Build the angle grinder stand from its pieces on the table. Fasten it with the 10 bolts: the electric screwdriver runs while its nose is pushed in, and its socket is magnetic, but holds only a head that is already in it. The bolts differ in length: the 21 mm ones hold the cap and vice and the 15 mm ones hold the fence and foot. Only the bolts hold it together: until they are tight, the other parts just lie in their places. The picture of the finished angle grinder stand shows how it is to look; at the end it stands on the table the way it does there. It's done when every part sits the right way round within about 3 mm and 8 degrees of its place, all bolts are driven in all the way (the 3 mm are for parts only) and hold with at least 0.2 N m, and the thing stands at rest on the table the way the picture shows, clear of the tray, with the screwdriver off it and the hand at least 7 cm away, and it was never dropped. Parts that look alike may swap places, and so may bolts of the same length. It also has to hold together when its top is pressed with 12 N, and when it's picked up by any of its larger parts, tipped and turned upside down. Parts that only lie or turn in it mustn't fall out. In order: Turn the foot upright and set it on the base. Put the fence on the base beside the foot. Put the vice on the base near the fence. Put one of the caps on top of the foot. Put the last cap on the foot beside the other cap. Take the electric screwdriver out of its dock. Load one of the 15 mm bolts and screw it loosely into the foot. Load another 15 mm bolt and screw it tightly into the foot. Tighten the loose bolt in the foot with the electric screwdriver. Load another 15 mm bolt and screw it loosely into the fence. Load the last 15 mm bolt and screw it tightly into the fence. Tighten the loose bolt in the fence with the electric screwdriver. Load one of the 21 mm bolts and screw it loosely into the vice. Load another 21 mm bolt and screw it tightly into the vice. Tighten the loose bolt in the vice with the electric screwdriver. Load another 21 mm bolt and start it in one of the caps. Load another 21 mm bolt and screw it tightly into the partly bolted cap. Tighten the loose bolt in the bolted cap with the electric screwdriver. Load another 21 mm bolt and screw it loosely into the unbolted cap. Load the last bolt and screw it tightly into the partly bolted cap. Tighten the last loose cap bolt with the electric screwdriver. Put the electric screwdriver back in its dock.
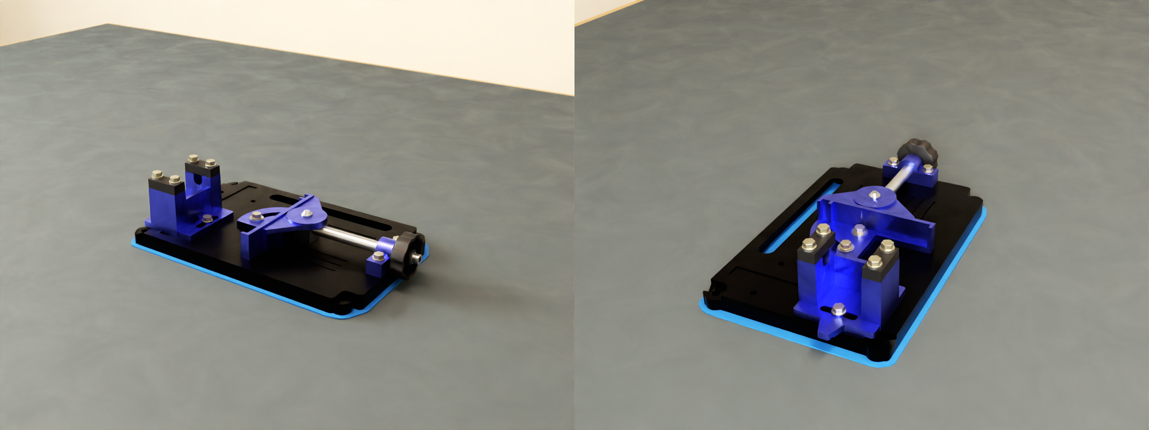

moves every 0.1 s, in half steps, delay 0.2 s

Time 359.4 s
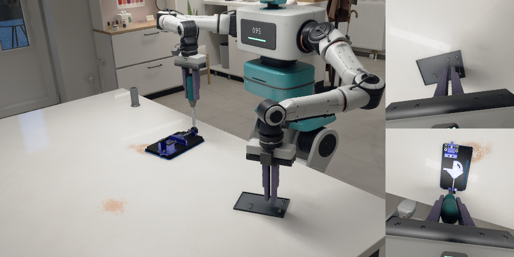C522 R491637644501600501427500568035e467569716 L549670513504600497588495453009e617601536

R500500500
R500504500
R500508500
R502508499
R502508499
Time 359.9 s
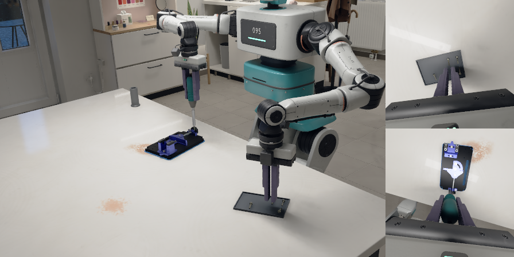C522 R491638644501600501427500568035e467569716 L549670513504600497588495453009e617601536

R500506500
R500504500
R500504500
R501506502
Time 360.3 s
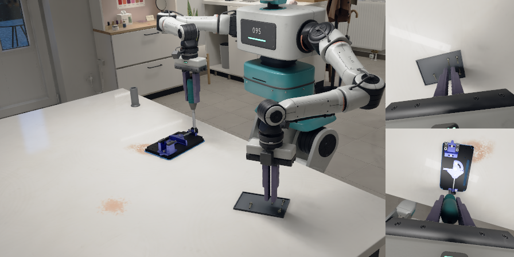C522 R491640644501600501427500568035e467570715 L549670513504600497588495453009e617601536

R501506502
R500506500
R500506500
R500506500
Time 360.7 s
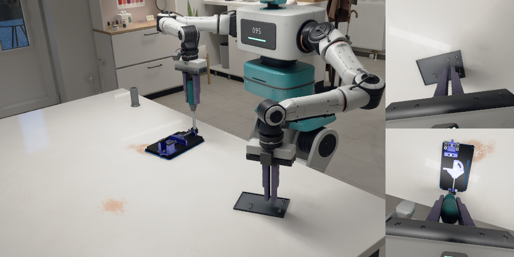C522 R491641644501600501427500568035e467571715 L549670513504600497588495453009e617601536

R500508500
R500508500
R500508500
R500504500
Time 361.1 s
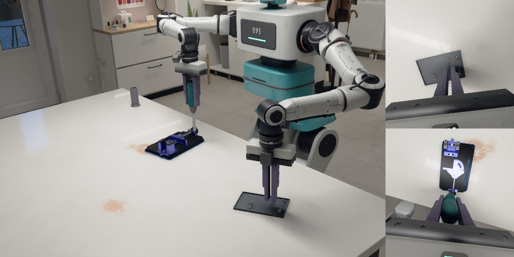C522 R491644644501600501427500568035e467572715 L549670513504600497588495453009e617601536

R500498500
hold
hold
hold
hold
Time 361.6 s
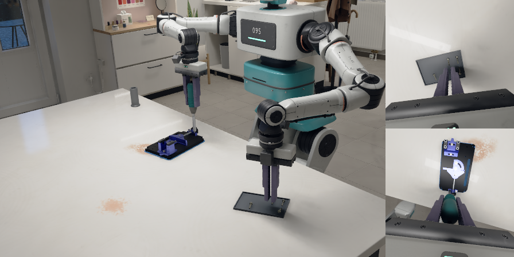C522 R491644644501600501427500568035e467572715 L549670513504600497588495453009e617601536

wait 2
R499498498
R498500496
hold
R502500499
R504500500
R503500501
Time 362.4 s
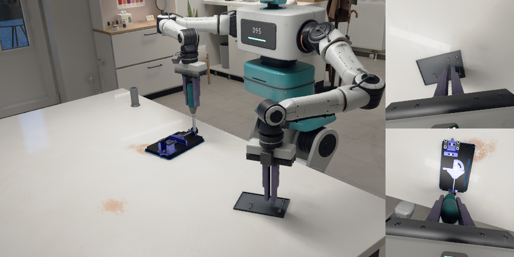C522 R491644644501600501427500568035e467572715 L549670513504600497588495453009e617601536

R502500504
R499500503
R496500502
hold
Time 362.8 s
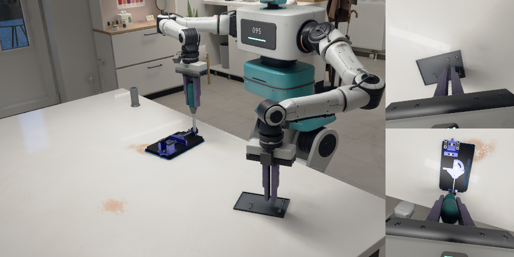C522 R491644644500600500427500568035e467572715 L549670513504600497588495453009e617601536

R497500499
R498500496
R499502498
R503506501
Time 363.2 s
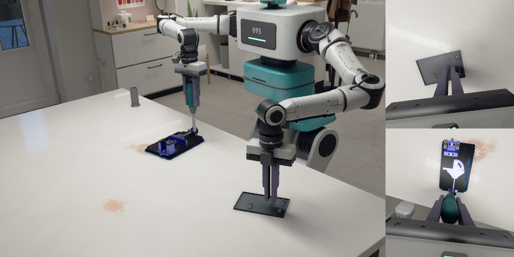C522 R491644644501600501427501568035e467572716 L549670513504600497588495453009e617601536

R501508502
R500510500
R500510500
R500510500
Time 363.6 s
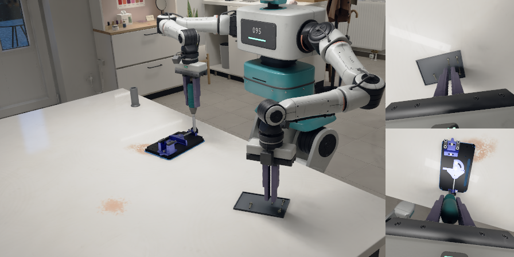C522 R491644644501600501427500568035e467573715 L549670513504600497588495453009e617601536

hold
hold
hold
hold
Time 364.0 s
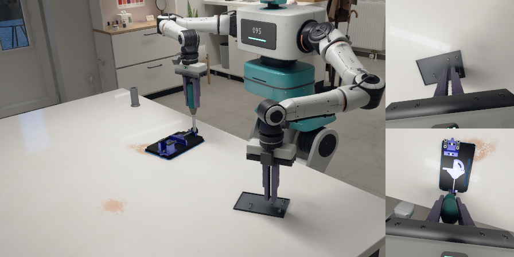C522 R491645644501600501427500568035e467573715 L549670513504600497588495453009e617601536

hold
R500508500
hold
R500508500
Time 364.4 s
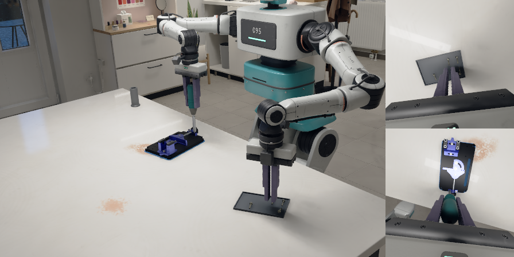C522 R491645644501600501427500568035e467573715 L549670513504600497588495453009e617601536

R500510500
hold
hold
hold
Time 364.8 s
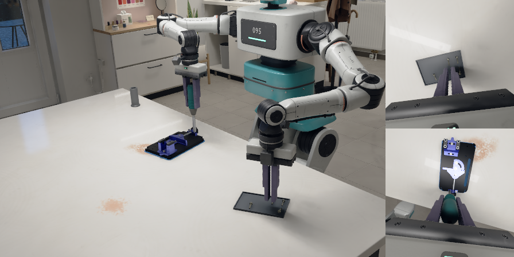C522 R491646644501600501427500568035e467573715 L549670513504600497588495453009e617601536

R500508500
R500510500
hold
hold
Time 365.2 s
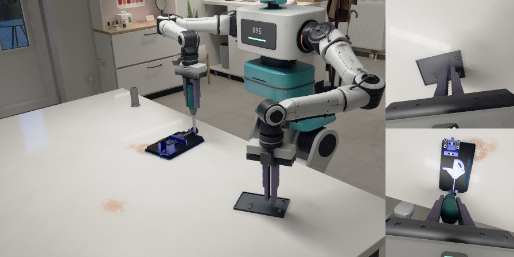C522 R491646644501600501427500568035e467573715 L549670513504600497588495453009e617601536

hold
R501508502
hold
R500510500
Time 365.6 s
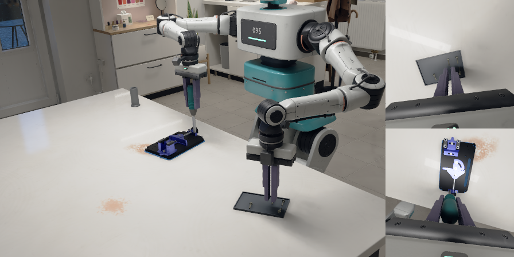C522 R491646644501600501427500568035e467573715 L549670513504600497588495453009e617601536

hold
hold
hold
hold
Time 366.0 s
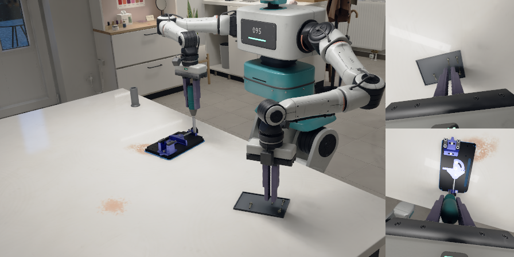C522 R491646644501600501427500568035e467574715 L549670513504600497588495453009e617601536

hold
R500510500
hold
hold
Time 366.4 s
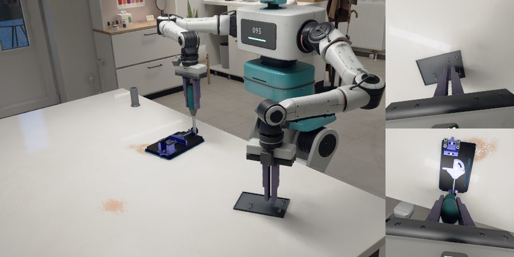C522 R491646644501600501427500568035e467574715 L549670513504600497588495453009e617601536

hold
hold
hold
hold
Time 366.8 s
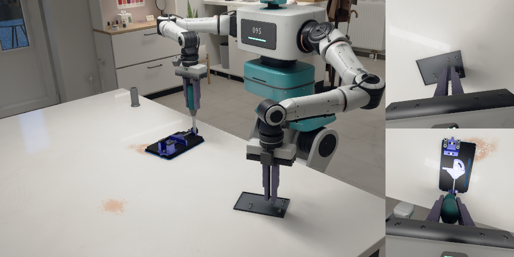C522 R491647644501600501427500568035e467574715 L549670513504600497588495453009e617601536

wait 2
R500500500
R501488502
R497480503
R493474508
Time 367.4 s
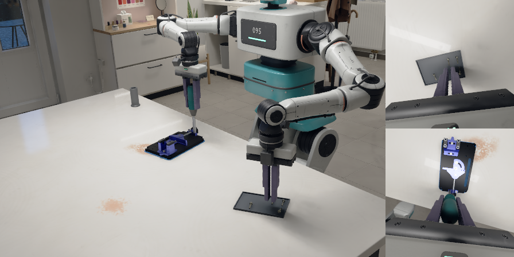C522 R491646644501600501427500568035e467573715 L549670513504600497588495453009e617601536

R484478514
R480490518
R478496519
R482498517
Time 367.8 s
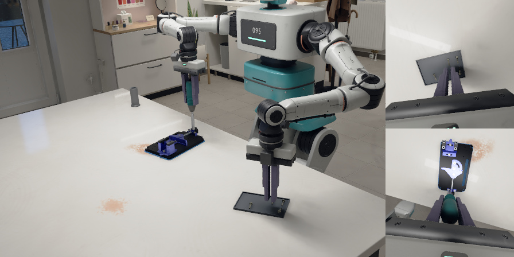C522 R489642646501600500427500568035e467572718 L549670513504600497588495453009e617601536

R489498510
R495498504
hold
hold
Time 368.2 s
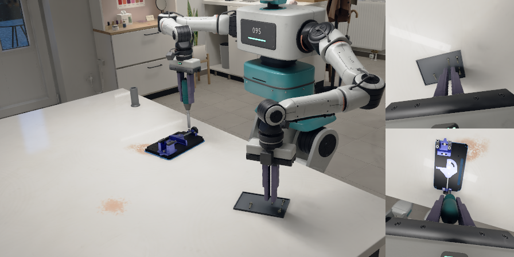C522 R485642649501600500427500568035e468572722 L549670513504600497588495453009e617601536

hold
R502500499
R502502499500498500500
R500502500
R500502500
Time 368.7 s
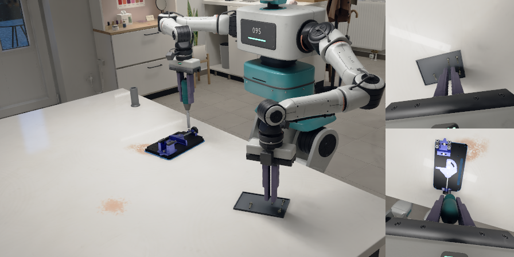C522 R485642649501600501427500568035e468572723 L549670513504600497588495453009e617601536

R500504500
R500504500
R500504500
R500504500
